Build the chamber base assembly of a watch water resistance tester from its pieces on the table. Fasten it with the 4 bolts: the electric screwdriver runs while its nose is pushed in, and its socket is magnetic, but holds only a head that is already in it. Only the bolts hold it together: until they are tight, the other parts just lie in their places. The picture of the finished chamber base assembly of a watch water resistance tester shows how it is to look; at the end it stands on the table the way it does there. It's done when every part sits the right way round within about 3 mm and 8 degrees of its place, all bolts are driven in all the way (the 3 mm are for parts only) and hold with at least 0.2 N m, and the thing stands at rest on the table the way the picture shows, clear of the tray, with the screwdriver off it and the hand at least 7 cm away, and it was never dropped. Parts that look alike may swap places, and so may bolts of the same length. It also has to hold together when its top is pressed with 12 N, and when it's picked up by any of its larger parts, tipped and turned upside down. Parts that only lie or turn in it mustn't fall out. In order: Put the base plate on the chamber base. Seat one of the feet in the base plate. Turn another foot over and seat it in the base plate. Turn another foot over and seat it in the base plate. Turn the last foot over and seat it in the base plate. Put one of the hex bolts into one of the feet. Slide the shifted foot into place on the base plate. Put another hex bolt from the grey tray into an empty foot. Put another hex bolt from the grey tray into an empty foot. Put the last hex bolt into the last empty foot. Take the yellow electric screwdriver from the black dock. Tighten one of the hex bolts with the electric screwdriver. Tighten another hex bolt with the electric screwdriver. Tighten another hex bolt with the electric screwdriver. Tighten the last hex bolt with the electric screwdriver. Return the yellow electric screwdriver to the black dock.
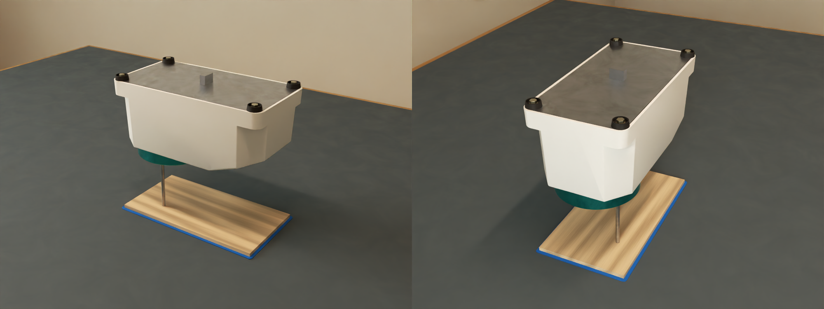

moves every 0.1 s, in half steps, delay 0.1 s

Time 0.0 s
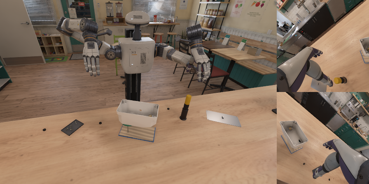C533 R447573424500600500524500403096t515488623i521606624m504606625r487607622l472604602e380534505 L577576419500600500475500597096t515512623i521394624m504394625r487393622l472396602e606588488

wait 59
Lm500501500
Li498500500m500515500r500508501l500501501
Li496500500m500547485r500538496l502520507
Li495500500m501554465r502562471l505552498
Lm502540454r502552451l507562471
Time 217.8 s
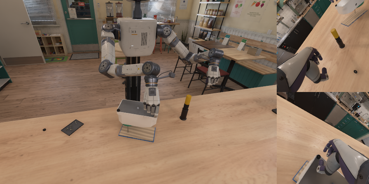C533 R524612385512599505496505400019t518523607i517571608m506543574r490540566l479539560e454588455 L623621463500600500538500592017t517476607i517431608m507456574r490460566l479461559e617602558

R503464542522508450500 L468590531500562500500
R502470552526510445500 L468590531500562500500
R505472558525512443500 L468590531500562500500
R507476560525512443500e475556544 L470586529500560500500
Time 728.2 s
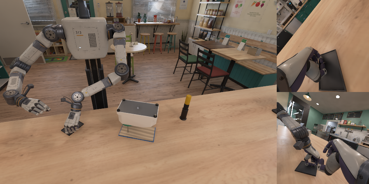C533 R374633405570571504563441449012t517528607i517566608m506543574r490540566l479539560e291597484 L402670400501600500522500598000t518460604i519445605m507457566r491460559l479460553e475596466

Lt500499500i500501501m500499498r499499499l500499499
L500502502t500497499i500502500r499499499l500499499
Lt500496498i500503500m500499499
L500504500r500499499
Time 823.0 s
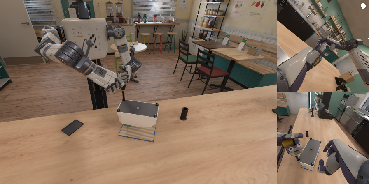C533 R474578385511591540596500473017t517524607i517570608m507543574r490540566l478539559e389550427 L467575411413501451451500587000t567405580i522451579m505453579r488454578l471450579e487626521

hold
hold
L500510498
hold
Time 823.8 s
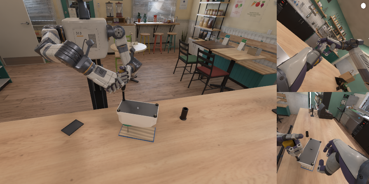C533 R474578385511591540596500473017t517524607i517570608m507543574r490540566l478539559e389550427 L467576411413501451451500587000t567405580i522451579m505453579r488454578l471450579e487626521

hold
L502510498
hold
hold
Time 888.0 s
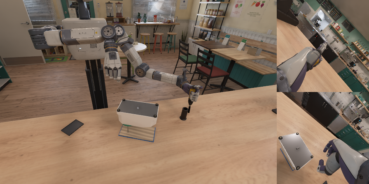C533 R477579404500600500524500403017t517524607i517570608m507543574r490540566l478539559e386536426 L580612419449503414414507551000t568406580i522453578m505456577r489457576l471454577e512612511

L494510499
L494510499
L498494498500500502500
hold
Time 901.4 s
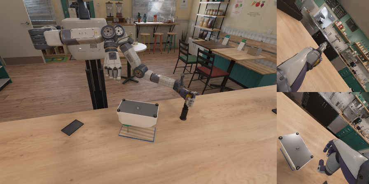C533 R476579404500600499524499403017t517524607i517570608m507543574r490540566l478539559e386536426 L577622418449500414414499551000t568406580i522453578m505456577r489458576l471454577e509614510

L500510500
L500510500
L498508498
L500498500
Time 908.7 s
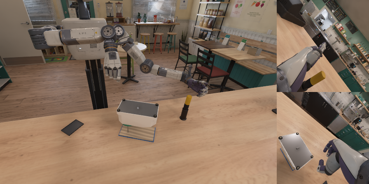C533 R476579404500600499524499403017t517524607i517570608m507543574r490540566l478539559e386536426 L595610437450500414414500550000t564404580i523420605m505416611r487422606l468431591e522605518

L505488505
hold
hold
hold
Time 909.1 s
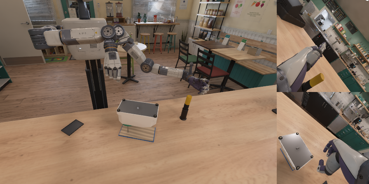C533 R476579404500600499524499403017t517524607i517570608m507543574r490540566l478539559e386536426 L596608438449500414414499551000t564404580i523420605m505416611r487422606l468431591e522605519

hold
hold
hold
hold
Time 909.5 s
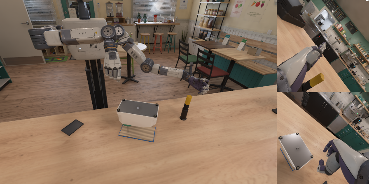C533 R476579404500600499524499403017t517524607i517570608m507543574r490540566l478539559e386536426 L596608438449500414414499551000t564404580i523420605m505416611r487422606l468431591e522605519

hold
hold
hold
hold
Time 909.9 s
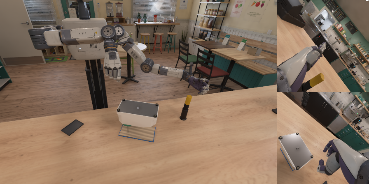C533 R476579404500600499524499403017t517524607i517570608m507543574r490540566l478539559e386536426 L596608438449500414414499551000t564404580i523420605m505416611r487422606l468431591e522605519

done
